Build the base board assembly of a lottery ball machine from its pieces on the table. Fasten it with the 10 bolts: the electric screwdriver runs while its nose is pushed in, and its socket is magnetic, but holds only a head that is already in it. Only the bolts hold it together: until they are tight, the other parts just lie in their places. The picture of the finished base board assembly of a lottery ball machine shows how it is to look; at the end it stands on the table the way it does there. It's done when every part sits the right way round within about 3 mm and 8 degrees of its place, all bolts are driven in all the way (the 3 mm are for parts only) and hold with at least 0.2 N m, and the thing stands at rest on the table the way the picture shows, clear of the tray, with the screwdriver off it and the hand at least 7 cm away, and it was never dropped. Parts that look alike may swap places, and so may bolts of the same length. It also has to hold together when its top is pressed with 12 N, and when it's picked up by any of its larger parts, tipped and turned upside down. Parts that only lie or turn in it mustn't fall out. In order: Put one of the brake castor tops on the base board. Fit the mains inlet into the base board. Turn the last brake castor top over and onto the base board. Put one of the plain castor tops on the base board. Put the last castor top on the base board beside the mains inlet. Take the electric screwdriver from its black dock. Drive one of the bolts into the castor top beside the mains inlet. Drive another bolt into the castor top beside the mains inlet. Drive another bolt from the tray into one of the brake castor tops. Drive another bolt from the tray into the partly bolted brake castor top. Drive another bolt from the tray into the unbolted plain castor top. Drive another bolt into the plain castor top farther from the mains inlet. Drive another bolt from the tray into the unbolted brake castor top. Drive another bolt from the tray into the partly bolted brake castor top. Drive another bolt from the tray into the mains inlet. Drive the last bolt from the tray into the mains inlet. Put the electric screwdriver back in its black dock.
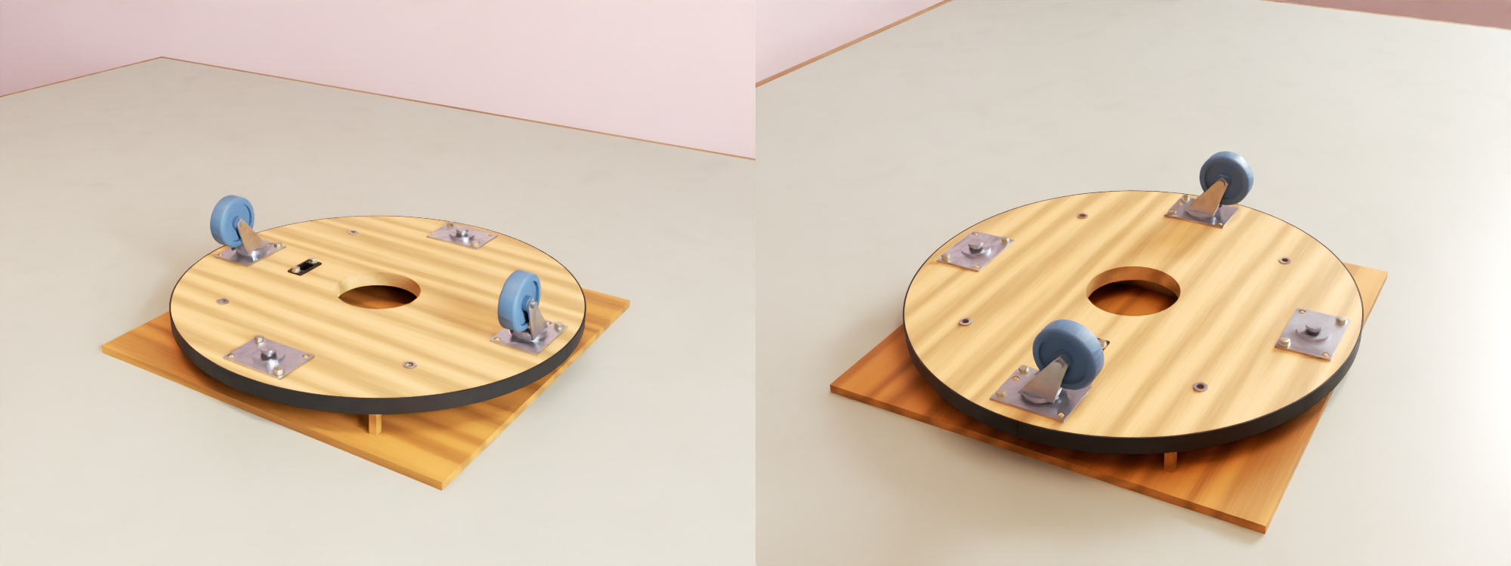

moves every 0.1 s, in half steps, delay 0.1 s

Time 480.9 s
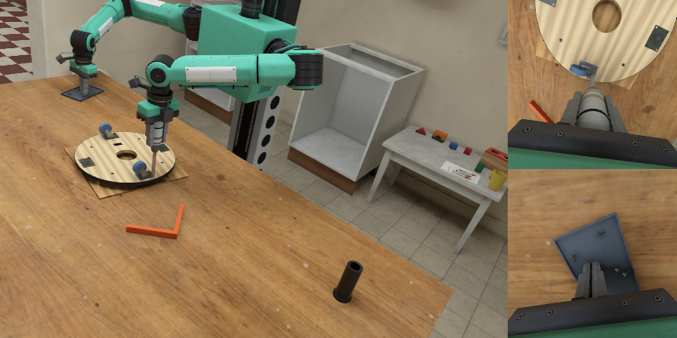C530 R356682651501600500416501555002e374606740 L455646511500600500565500576035e547573512

R534456475497512497500 L497442542505492505500
R554460458494524491500 L489444569512484511500e507476508
R567470443491538484500 L483456590517476516500
R574474432488548479500 L478468602521470519500
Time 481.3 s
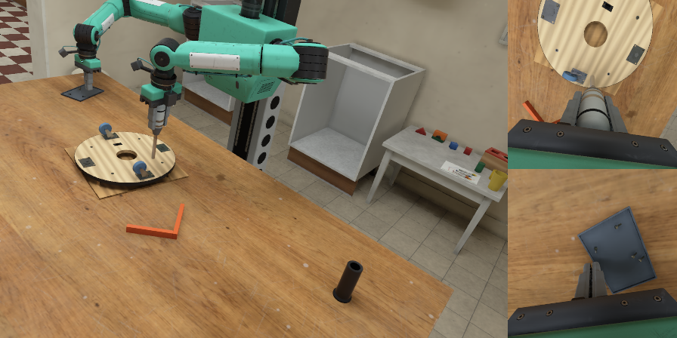C530 R365674644505600496425507566002e373605739 L453636522494600506558499582035e549568514

R577478428489554475500e482504461 L477474610524466522500
R577482427490558471500 L477480616528464520500
R577486428493562468500 L479484618531464519500
R576488432495562464500 L479488616531466517500e498506502
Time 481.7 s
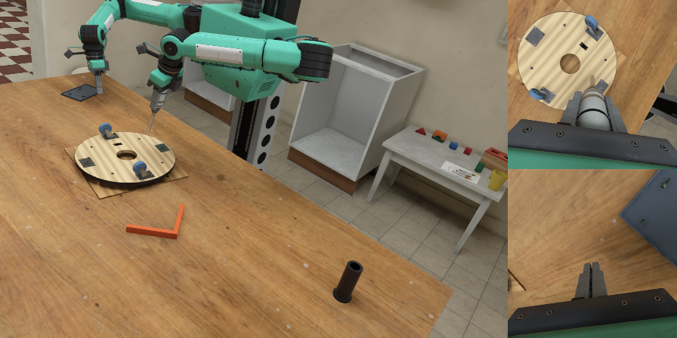C530 R381669628520597483461523589002e369607731 L448631546476595520536489593035e551567514

R575488434496562462500e487514465 L480488612530470515500
R576486432498560461500 L481494598526478512500
R576484430503558458500 L483498580519484508500
R577490428505556456500 L485510552511490504500
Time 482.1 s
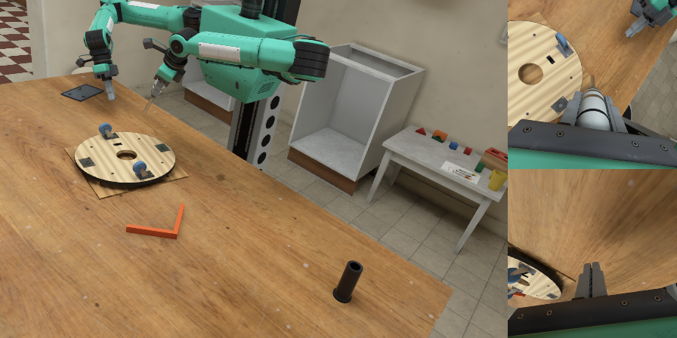C530 R397667613536588470512528595002e366610723 L444630569463587532519473594035e549567514

R575492426505552456500 L488516528505496503500
R574490430507546459500e490520443 L493512513
R573488434508538465500
R565490442506530473500
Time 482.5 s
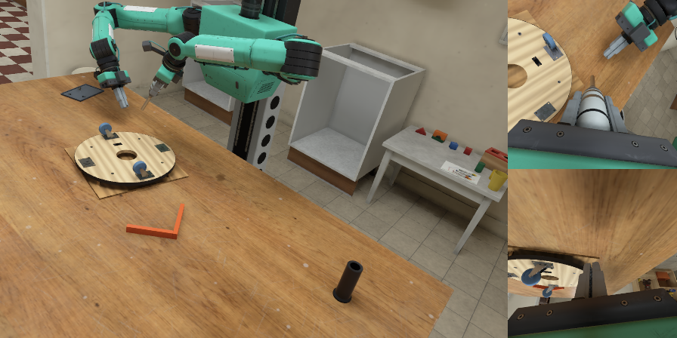C530 R413665597550577459553511584002e363615712 L441633575461585534516470594035e544567514

R553494452505522478500
R538500467503512486500
R525506481502506492500
R512506492
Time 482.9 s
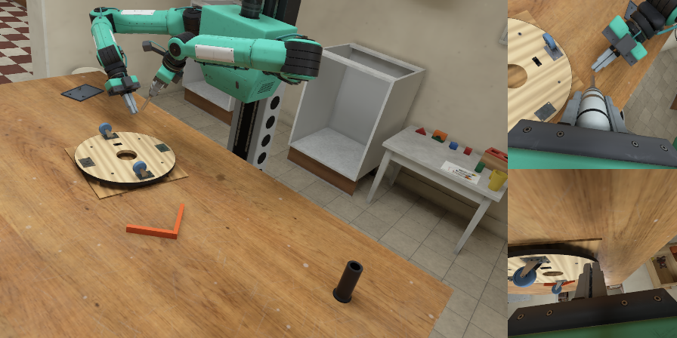C530 R423664588554571455564500576002e362619701 L441633574461585534516470594035e544567514

hold
R502498502
hold
R502498500
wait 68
L502498500
L498504502502500502500
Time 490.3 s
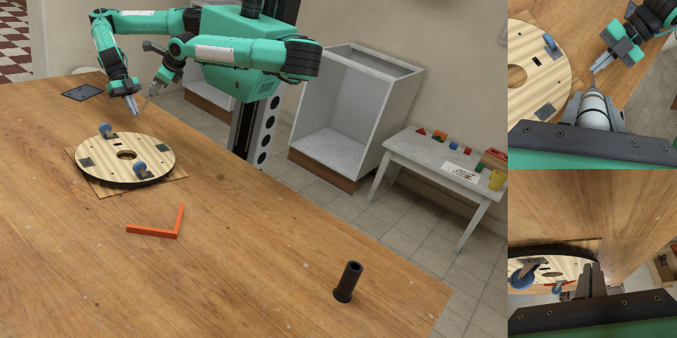C530 R424665587554570454565499576002e362620700 L441633574461585534516470594035e544567514

L493512505
L489516506503500503500
L488518508503500505500e484510499
L492514507
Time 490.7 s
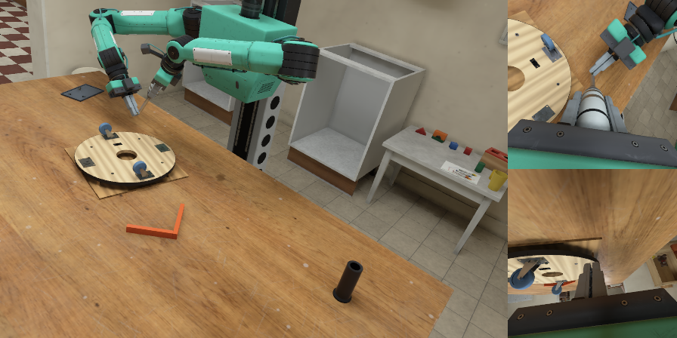C530 R424665587554570454565499576002e362620700 L439636575459584536517468593035e542569514

L495508505
L497502503
R502496500 L499498504
L500498500
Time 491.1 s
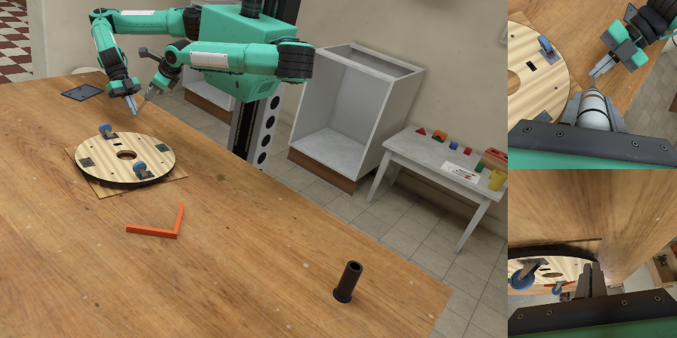C530 R424665587554571454565499576002e362619700 L437638576458584536517468593035e540569514

L503502497
L504502499
L505500503
L501498504
